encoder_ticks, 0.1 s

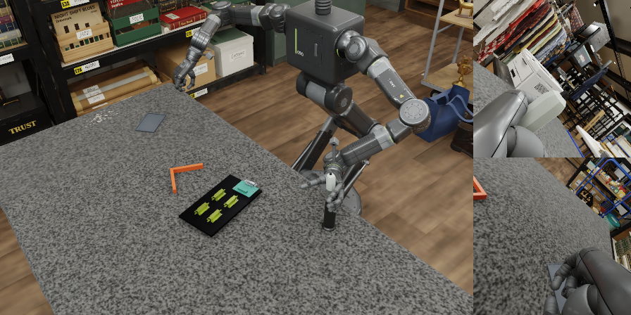R joints 68 76 -71 116 56 -62 48, 466 -346 172, 0 0 -100, 100 -3 0, 1, tips 17 35 107, 18 59 107, 6 43 74, -10 40 67, -21 39 60. L joints 28 70 -62 100 136 75 27, 510 503 180, 100 0 4, 0 -99 -14, 96, tips 15 12 123, 21 -104 125, 4 -106 125, -12 -107 122, -29 -104 102. Torso joints 292. Base. Camera 1294 1229 1155, -44 -65 -61, -80 60 -5
2825,2908,1242,3369,2686,1344,2598,1,17,35,107,18,59,107,6,43,74,-10,40,67,-21,39,60,2364,2842,1345,3187,3598,2903,2357,96,15,12,123,21,-104,125,4,-106,125,-12,-107,122,-29,-104,102,292,0,0,2048

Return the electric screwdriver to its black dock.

2825,2908,1242,3369,2686,1344,2597,2,17,35,107,18,59,108,6,43,74,-10,40,66,-21,39,60,2359,2844,1345,3191,3596,2910,2361,96,15,12,123,21,-106,124,4,-106,125,-12,-106,121,-28,-104,102,292,0,0,2048
